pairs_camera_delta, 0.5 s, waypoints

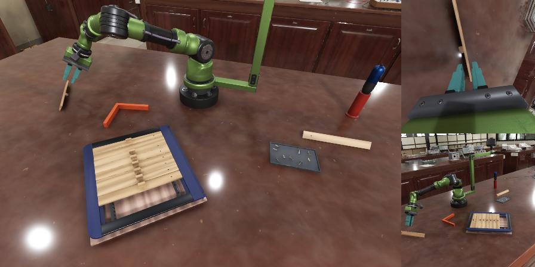R -562 -237 922, -59 72 37, -74 -30 -60, 21. Camera 508, 2 -75 -66

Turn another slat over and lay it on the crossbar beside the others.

position x=-15 y=+25 z=+10 grip=+3
